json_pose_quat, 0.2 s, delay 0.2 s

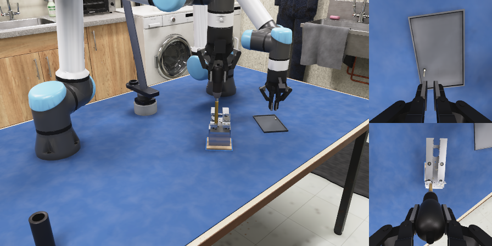R 438 -19 274, -4 3 -100, 71 71 -1, 35. L 426 331 68, 0 0 -100, -68 -73 0, 10. Camera 1119 -760 592, -68 59 -44, 66 75 -1
{"right": {"position": [0.438, -0.019, 0.274], "rotation": [0.023, -0.383, -0.923, -0.004], "gripper": 0.035}, "left": {"position": [0.426, 0.331, 0.068], "rotation": [0.000, 0.931, -0.364, -0.001], "gripper": 0.010}}

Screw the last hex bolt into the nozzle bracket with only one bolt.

{"right": {"position": [0.438, -0.019, 0.275], "gripper": 0.000}, "left": {"rotation": [0.001, 0.931, -0.364, -0.001]}}
